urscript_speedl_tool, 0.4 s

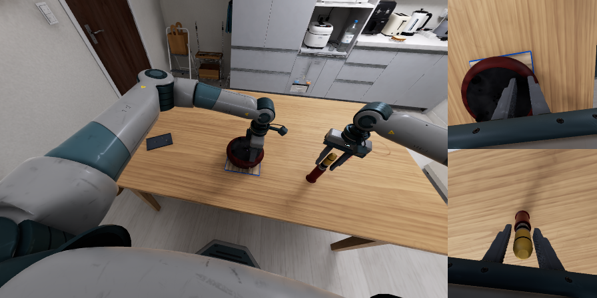R 435 543 351, -1 100 0, -85 -1 53, 46. L 133 570 412, 0 100 -1, -21 0 -98, 24. Base. Camera 1438, 0 78 63, 100 0 0

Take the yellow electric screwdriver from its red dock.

speedl(in_tool([0.001, 0.000, 0.003, 0.00, 0.00, 0.00]), a=5) # right
rq_move(163) # right
speedl(in_tool([0.000, 0.000, 0.000, 0.00, 0.00, 0.00]), a=5) # left
rq_move(208) # left
set_base([0.000, 0.000, 0.000])
